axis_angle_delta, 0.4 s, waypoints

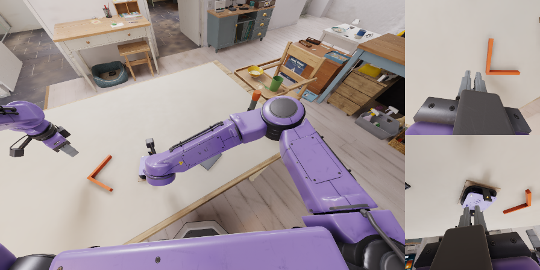R 382 153 102, 42 28 -86, -56 83 0, 12. L 468 509 127, -1 0 -100, -63 -78 0, 12. Base. Camera 123 -6 655, 59 -5 -80, -8 -100 0

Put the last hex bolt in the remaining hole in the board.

right position: 0.0 0.0 0.3; rotation: -0.73 0.53 -0.43 0.1
left position: 0.0 0.0 0.0
base: 0.0 0.0 0.0
